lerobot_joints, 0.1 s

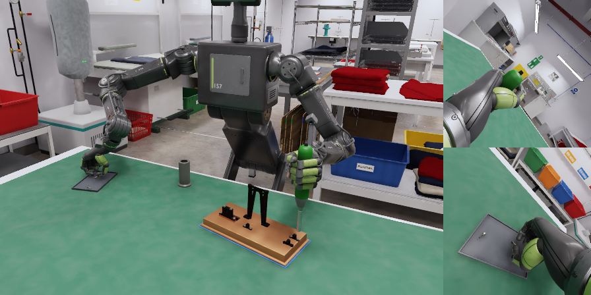R joints 59 53 -83 101 39 -99 128, 456 -354 6, 0 0 -100, 23 -97 0, 3, tips 17 34 107, 18 60 108, 6 44 74, -10 40 66, -22 39 60. L joints 2 37 2 107 -22 -17 144, 569 366 242, 85 -52 6, -51 -85 -12, 0, tips 35 -63 103, 20 -36 70, 6 -34 70, -9 -31 65, -21 -30 63. Torso joints 389. Base. Camera 1270 567 562, -83 -42 -36, -46 89 1
{"right_j1.pos": 58.9, "right_j2.pos": 52.6, "right_j3.pos": -83.5, "right_j4.pos": 100.7, "right_j5.pos": 38.6, "right_j6.pos": -98.8, "right_j7.pos": 128.2, "right_grip.pos": 3, "right_thumb_x.pos": 17.4, "right_thumb_y.pos": 34.1, "right_thumb_z.pos": 106.7, "right_index_x.pos": 18.5, "right_index_y.pos": 60.3, "right_index_z.pos": 107.7, "right_middle_x.pos": 6.0, "right_middle_y.pos": 43.7, "right_middle_z.pos": 73.7, "right_ring_x.pos": -9.9, "right_ring_y.pos": 40.1, "right_ring_z.pos": 65.9, "right_little_x.pos": -21.6, "right_little_y.pos": 38.8, "right_little_z.pos": 59.5, "left_j1.pos": 1.5, "left_j2.pos": 37.5, "left_j3.pos": 1.8, "left_j4.pos": 107.2, "left_j5.pos": -21.5, "left_j6.pos": -17.1, "left_j7.pos": 143.9, "left_grip.pos": 0, "left_thumb_x.pos": 35.4, "left_thumb_y.pos": -63.1, "left_thumb_z.pos": 102.8, "left_index_x.pos": 19.7, "left_index_y.pos": -35.9, "left_index_z.pos": 69.9, "left_middle_x.pos": 5.7, "left_middle_y.pos": -34.5, "left_middle_z.pos": 69.6, "left_ring_x.pos": -9.0, "left_ring_y.pos": -30.7, "left_ring_z.pos": 65.1, "left_little_x.pos": -21.4, "left_little_y.pos": -29.5, "left_little_z.pos": 63.2, "t1.pos": 389.3, "forward.pos": 0.0, "left.pos": 0.0, "turn_left.pos": 0.0}

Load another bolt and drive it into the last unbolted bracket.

{"right_j1.pos": 59.6, "right_j2.pos": 54.0, "right_j3.pos": -82.8, "right_j4.pos": 103.0, "right_j5.pos": 39.3, "right_j6.pos": -100.3, "right_j7.pos": 127.9, "right_grip.pos": 3, "right_thumb_x.pos": 17.5, "right_thumb_y.pos": 33.7, "right_thumb_z.pos": 106.9, "right_index_x.pos": 18.4, "right_index_y.pos": 60.4, "right_index_z.pos": 107.7, "right_middle_x.pos": 5.9, "right_middle_y.pos": 43.8, "right_middle_z.pos": 73.7, "right_ring_x.pos": -10.0, "right_ring_y.pos": 40.0, "right_ring_z.pos": 65.9, "right_little_x.pos": -21.4, "right_little_y.pos": 38.7, "right_little_z.pos": 59.6, "left_j1.pos": 1.5, "left_j2.pos": 38.1, "left_j3.pos": 1.5, "left_j4.pos": 107.5, "left_j5.pos": -21.2, "left_j6.pos": -17.6, "left_j7.pos": 143.8, "left_grip.pos": 0, "left_thumb_x.pos": 34.3, "left_thumb_y.pos": -65.5, "left_thumb_z.pos": 101.2, "left_index_x.pos": 20.5, "left_index_y.pos": -44.0, "left_index_z.pos": 54.9, "left_middle_x.pos": 5.5, "left_middle_y.pos": -45.5, "left_middle_z.pos": 57.7, "left_ring_x.pos": -10.3, "left_ring_y.pos": -43.7, "left_ring_z.pos": 54.0, "left_little_x.pos": -21.0, "left_little_y.pos": -39.4, "left_little_z.pos": 48.1, "t1.pos": 389.4, "forward.pos": 0.0, "left.pos": -0.1, "turn_left.pos": 0.0}
